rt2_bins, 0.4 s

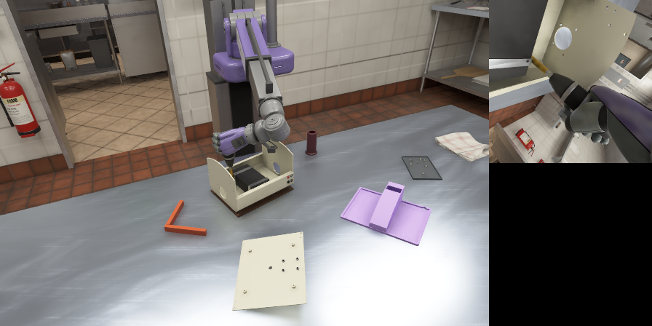R 555 -305 170, -93 -33 -19, 37 -89 -27, 0, tips 37 65 103, 19 31 75, 5 29 74, -8 26 68, -19 28 64. Base. Camera 1535 -523 711, -81 26 -53, 34 94 -6

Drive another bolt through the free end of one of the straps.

0 128 128 126 128 128 128 255 128 128 128 128 128 128 128 128 128 128 128 128 128 128 128 128 128 128
